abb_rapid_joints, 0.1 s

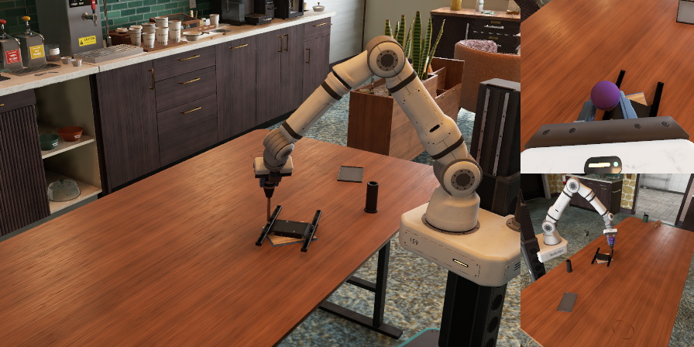R joints 41 30 108 -54 48 118, 379 -453 173, -30 -53 -79, -87 50 -1, 37. Torso joints 460. Base. Camera 1498 866 930, -59 -71 -39, -77 64 0
MoveAbsJ [41.0,29.9,107.8,-53.7,47.7,118.3], vmax, fine, tool0;
g_MoveTo 36.9;
Set_torso [460.2];
Set_base [0.0,0.0,0.0];

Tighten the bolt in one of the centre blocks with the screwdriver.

MoveAbsJ [41.1,30.1,107.8,-53.4,47.8,117.9], vmax, fine, tool0;
g_MoveTo 0.1;
